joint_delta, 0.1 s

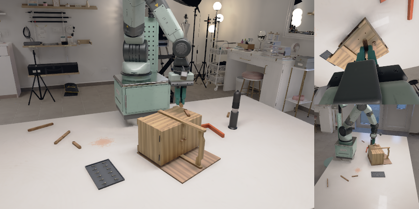R joints 26 29 50 135 -42 33 -113, 319 66 209, 1 1 -100, 17 99 1, 12. Camera 1160 -374 549, -87 35 -35, 37 93 2

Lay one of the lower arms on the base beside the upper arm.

R518502474512485479506494
